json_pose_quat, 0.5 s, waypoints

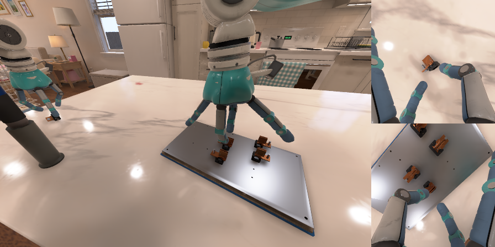R 375 -62 97, -6 -17 -98, -90 44 -2, 22, tips 0 -18 123, 96 0 108, 0 18 124, -93 0 112. L 529 532 61, 9 12 -99, 84 -55 0, 32, tips 0 22 124, 96 0 108, 0 -23 123, -96 0 109. Base. Camera 166 7 256, 83 7 -56, 8 -100 0
{"right": {"position": [0.375, -0.062, 0.097], "rotation": [0.067, 0.524, -0.847, 0.056], "gripper": 0.022, "thumb": [0.000, -0.018, 0.123], "index": [0.096, 0.000, 0.108], "middle": [0.000, 0.018, 0.124], "ring": [-0.093, 0.000, 0.112]}, "left": {"position": [0.529, 0.532, 0.061], "rotation": [0.035, -0.878, -0.473, -0.067], "gripper": 0.032, "thumb": [0.000, 0.022, 0.124], "index": [0.096, 0.000, 0.108], "middle": [0.000, -0.023, 0.123], "ring": [-0.096, 0.000, 0.109]}, "base": [0.000, 0.000, 0.000]}

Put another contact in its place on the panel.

{"right": {"index": [0.097, 0.000, 0.109], "middle": [0.000, 0.018, 0.123], "ring": [-0.096, 0.000, 0.108]}, "left": {"position": [0.532, 0.537, 0.028], "rotation": [0.037, -0.877, -0.473, -0.072], "thumb": [0.000, 0.023, 0.124]}}
